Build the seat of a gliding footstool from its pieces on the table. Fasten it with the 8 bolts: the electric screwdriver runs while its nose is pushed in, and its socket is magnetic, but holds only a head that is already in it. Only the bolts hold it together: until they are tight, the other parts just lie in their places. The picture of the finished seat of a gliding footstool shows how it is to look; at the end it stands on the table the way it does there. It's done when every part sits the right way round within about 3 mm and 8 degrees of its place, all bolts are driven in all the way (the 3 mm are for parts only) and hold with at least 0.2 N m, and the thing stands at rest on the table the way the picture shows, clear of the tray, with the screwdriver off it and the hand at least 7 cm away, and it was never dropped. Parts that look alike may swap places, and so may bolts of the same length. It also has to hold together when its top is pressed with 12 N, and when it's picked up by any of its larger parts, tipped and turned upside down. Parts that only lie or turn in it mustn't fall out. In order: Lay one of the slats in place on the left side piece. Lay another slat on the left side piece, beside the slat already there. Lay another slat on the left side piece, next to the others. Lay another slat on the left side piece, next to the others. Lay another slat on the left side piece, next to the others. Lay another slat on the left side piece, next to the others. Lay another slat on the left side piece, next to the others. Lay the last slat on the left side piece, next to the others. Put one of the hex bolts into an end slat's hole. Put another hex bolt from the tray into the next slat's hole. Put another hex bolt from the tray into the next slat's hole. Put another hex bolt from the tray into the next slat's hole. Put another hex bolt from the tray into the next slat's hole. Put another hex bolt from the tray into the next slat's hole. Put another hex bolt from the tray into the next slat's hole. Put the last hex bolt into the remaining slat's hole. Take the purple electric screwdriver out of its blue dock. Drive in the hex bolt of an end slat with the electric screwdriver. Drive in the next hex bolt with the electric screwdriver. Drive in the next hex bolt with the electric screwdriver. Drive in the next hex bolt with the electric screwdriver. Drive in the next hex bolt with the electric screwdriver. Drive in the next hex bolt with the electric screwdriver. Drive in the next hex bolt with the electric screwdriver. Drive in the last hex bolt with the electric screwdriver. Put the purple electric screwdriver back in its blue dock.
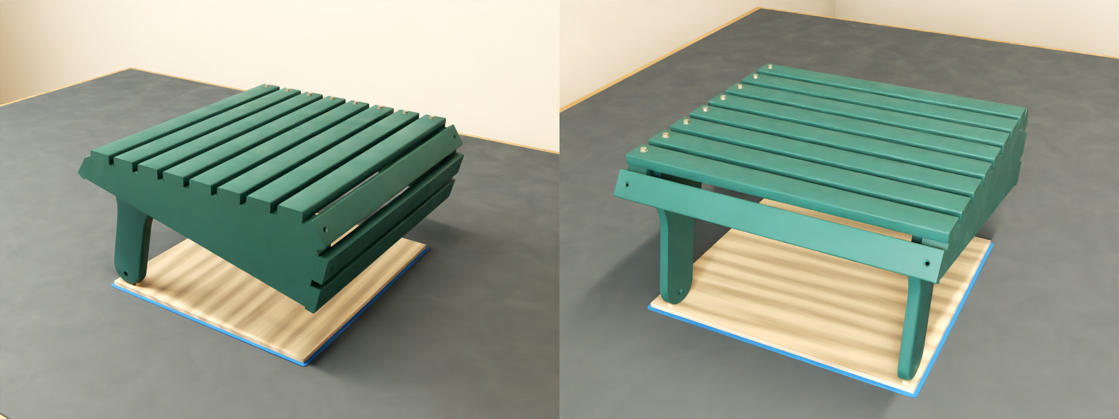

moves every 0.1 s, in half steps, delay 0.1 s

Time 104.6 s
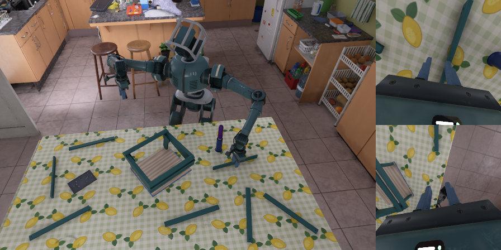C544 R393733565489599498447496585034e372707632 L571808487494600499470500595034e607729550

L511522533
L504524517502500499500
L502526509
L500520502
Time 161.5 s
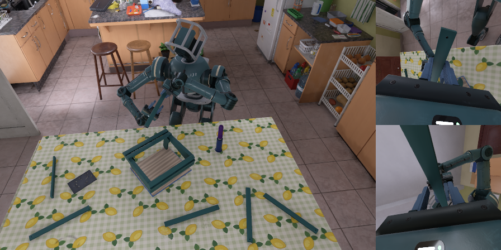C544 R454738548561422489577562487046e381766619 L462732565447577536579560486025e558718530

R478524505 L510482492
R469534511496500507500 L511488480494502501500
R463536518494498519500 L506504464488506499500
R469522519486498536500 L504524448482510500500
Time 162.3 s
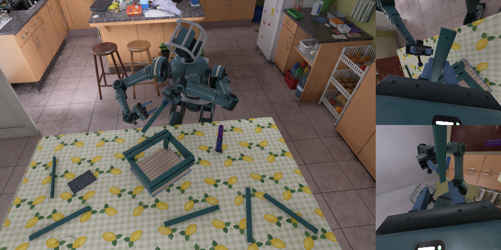C544 R444744554588453502546585475046e374756626 L464738546452585524577553465025e560719530

R483496521472488559500 L496552419468516488500
R481496520470486559500 L497554417468518487500
R479498522470484557500 L498554418469520485500
R476496523470482557500 L500550420471520483500
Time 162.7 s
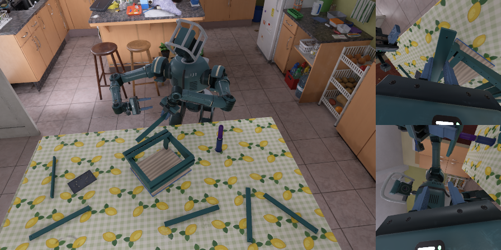C544 R440742559599498516509590457046e371743627 L464750528463592508575535444025e556720530

R476496523470480557500 L500546420472520481500
R474496523470478557500 L500542422472520479500
R473496520471476555500 L499540424472520477500
R471494518473474553500 L499540440480516481500
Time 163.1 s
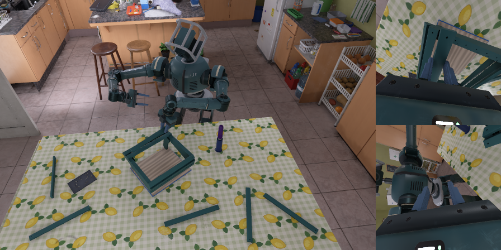C544 R435741564586544525480575437046e370734625 L464760511478597493568511427025e549721530

R472494516478472550500e507456477 L498542465486510489500
R476494513482476541500 L497540485493506496500
R483496510487482530500 L497532497496502499500
R490498506494490517500 L498522500
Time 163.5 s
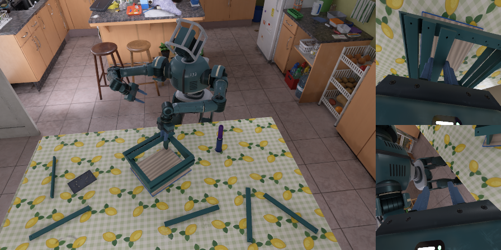C544 R430739567561574530471556422046e372725621 L463768504485598486563499422025e544722530

R495498503
L500500500
R500500500500500500500
hold
hold
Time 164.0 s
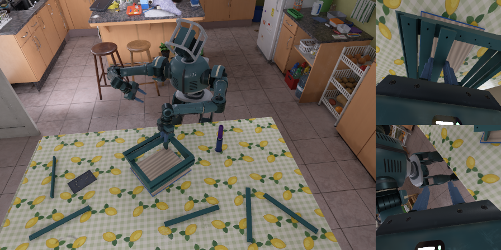C544 R429739568556577530470553421046e372724620 L463771504485598486563498422025e543724530

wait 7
L500500500
L500504500
L502510499
L503514497
L500514498
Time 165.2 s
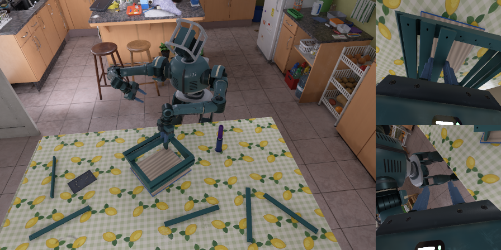C544 R429739568556577530470553421046e372724620 L463772504485598486563498422025e544724530

L500512500
L500512500
L500512498
L500510498
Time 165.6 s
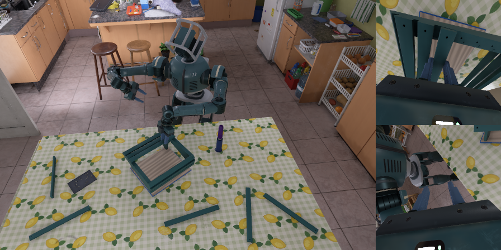C544 R429739568556577530470553421046e372724620 L463774503485598486563498422025e544725530

L500506500
L500500500
hold
hold
hold
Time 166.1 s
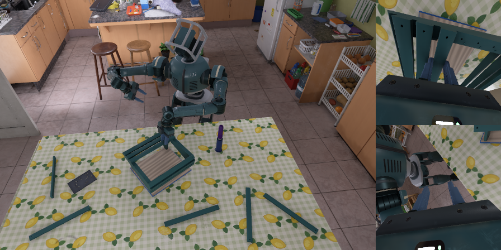C544 R429739568556577530470553421046e372724620 L463775503485598486563498422025e544726530

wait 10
L500500500500500500514
L500500500500500500505
hold
hold
L498496500
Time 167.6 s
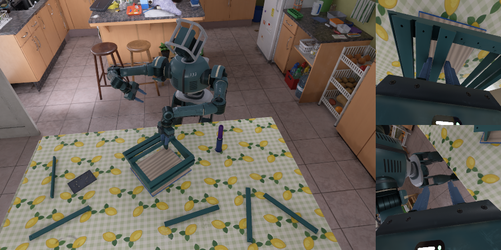C544 R429739568556577530470553421046e372724620 L464775503485598486563498422030e544726530

L500482502
L500470502
L500478500
L500494500500500500477
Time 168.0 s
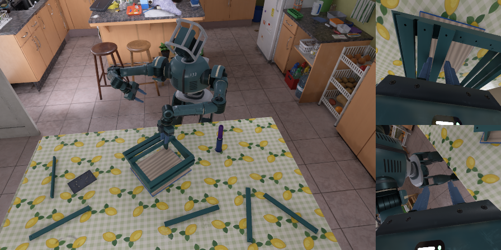C544 R429739568556577530470553421046e372724620 L463772503485598486563498422030e544724530

hold
L500502498
hold
hold
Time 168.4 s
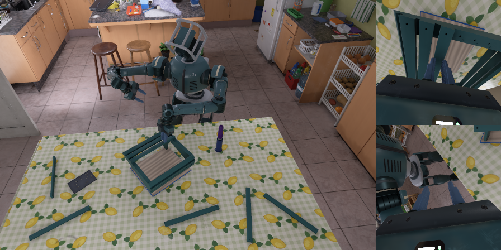C544 R429739568556577530470553421046e372724620 L463771503485598486563498422012e544724530

hold
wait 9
L500502500
L500506500
L500508500
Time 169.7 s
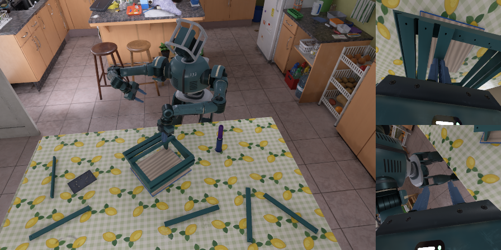C544 R429739568556577530470553421046e372724620 L463772503485598486563498422005e544724530

L500508500
L500508500
L500508502
L500510502
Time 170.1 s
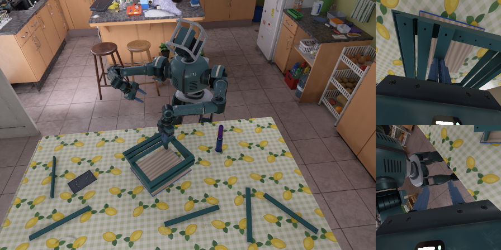C544 R429739568556577530470553421046e372724620 L463772503485598485563498422005e544725530

L497510503
hold
L497508505
L497508505
L497508505
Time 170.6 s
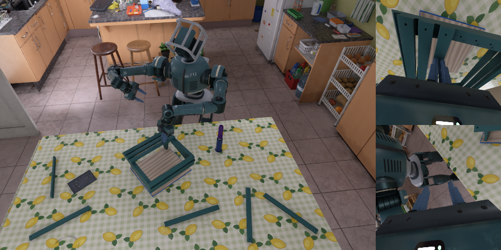C544 R429739568556577530470553421046e372724620 L463772503485598485563498422005e544725530

L497506503
hold
L495506503
L495506503502500500500
hold
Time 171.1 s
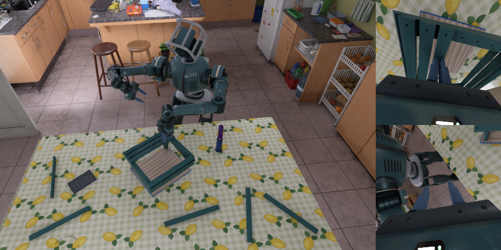C544 R429739568556577530470553421046e372724620 L463773504485598485563498422004e543725530

L497506503
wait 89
L497506503
L495506505
L492506506
